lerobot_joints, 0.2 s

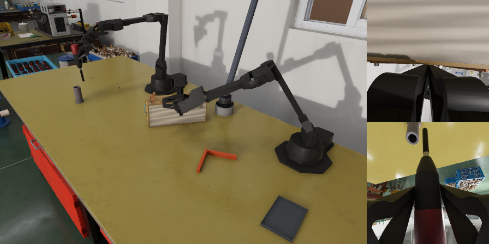R joints -11 -7 101 -9 41 12, 514 -579 267, 67 -23 -70, 32 95 0, 35. L joints 49 37 80 80 68 -112, 274 -67 135, -53 -79 -31, 84 -55 -1, 0. Camera 1002 781 664, -58 -64 -50, -74 67 1
{"right_j1.pos": -11.1, "right_j2.pos": -6.9, "right_j3.pos": 101.3, "right_j4.pos": -8.6, "right_j5.pos": 40.6, "right_j6.pos": 11.8, "right_grip.pos": 54, "left_j1.pos": 49.5, "left_j2.pos": 36.5, "left_j3.pos": 80.3, "left_j4.pos": 80.0, "left_j5.pos": 68.1, "left_j6.pos": -111.6, "left_grip.pos": 0}

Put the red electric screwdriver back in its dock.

{"right_j1.pos": -14.0, "right_j2.pos": -3.8, "right_j3.pos": 99.9, "right_j4.pos": -12.7, "right_j5.pos": 38.4, "right_j6.pos": 17.5, "right_grip.pos": 38, "left_j1.pos": 49.5, "left_j2.pos": 36.5, "left_j3.pos": 80.3, "left_j4.pos": 80.0, "left_j5.pos": 68.1, "left_j6.pos": -111.7, "left_grip.pos": 0}
